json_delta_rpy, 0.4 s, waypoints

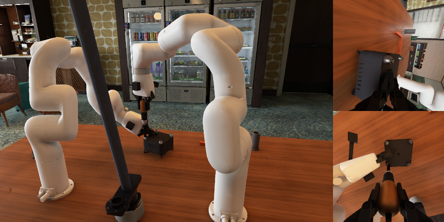R 400 60 262, 0 1 -100, -41 -91 -1, 34. L 449 51 99, -4 -89 -46, -2 -46 89, 4. Camera -569 -264 582, 92 20 -33, 21 -98 -2

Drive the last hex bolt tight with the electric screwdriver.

{"right": {"position": {"x": -1.5, "y": -1.1, "z": -7.9}, "rotation": {"roll": -0.5, "pitch": 0.2, "yaw": 0.0}, "grip": 0.00}, "left": {"position": {"x": -1.4, "y": 0.1, "z": -4.0}, "rotation": {"roll": 0.4, "pitch": 0.2, "yaw": 0.1}, "grip": 0.06}}
